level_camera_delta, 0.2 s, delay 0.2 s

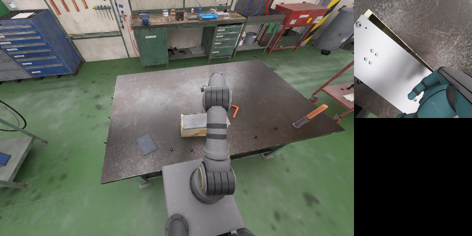R 203 583 458, -3 49 -87, 2 87 49, 15, tips 13 20 105, 13 59 105, 5 36 62. Base. Camera 1551, 0 81 59, 100 0 0

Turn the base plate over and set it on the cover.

R563504506500540500501t500500499i500500500m500500500 B500500500
